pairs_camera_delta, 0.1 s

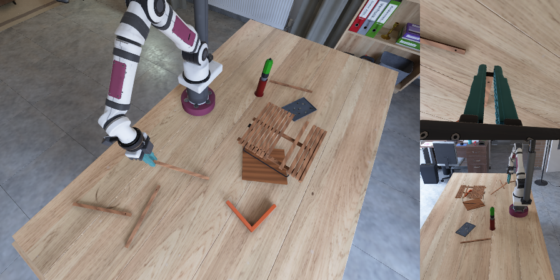R -207 77 667, 12 50 86, 16 -86 48, 11. Camera 725, 0 -50 -87

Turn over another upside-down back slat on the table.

position x=-12 y=+14 z=+29 rotation rx=+1.7 ry=-11.6 rz=+6.7 grip=-3
